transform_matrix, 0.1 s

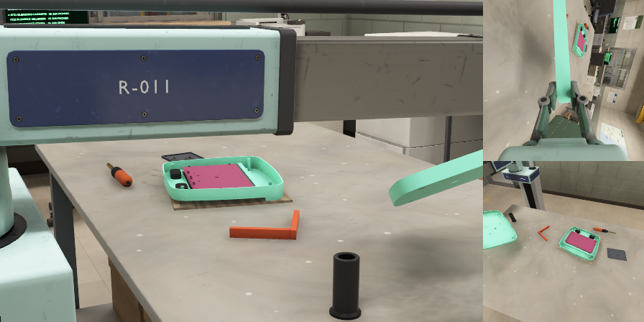R 913 115 265, -21 85 -48, -11 46 88, 22. Base. Camera 68 -632 473, 39 89 -23, 91 -41 -1
matrix: -0.971 -0.114 -0.211 0.913 -0.240 0.462 0.854 0.115 0.000 0.879 -0.476 0.265; gripper: 0.022
base: 0.000 0.000 0.000

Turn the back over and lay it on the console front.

matrix: -0.957 -0.167 -0.238 0.896 -0.291 0.533 0.795 0.153 -0.006 0.830 -0.558 0.301; gripper: 0.000
